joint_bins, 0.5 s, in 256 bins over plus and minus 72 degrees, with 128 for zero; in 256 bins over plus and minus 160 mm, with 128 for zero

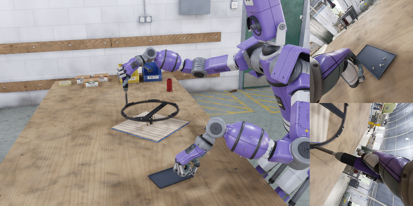R joints 94 45 -30 59 81 -47 -108, 766 -406 262, 86 -32 -40, 33 94 -6, 0, tips 65 95 79, 21 38 84, 5 29 69, -11 25 53. L joints 50 41 -19 108 31 -76 27, 544 269 25, 1 1 -100, -100 0 -1, 0, tips 18 -41 106, 20 -50 107, 7 -45 63, -10 -43 56. Torso joints 360. Base. Camera 775 1213 646, -13 -94 -32, -99 15 -4

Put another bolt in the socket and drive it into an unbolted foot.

128 128 128 127 128 128 127 0 128 128 128 128 128 128 128 128 128 128 128 128 128 128 128 128 128 128 128 0 128 128 128 128 128 128 128 128 128 128 128 128 128 128 128 128
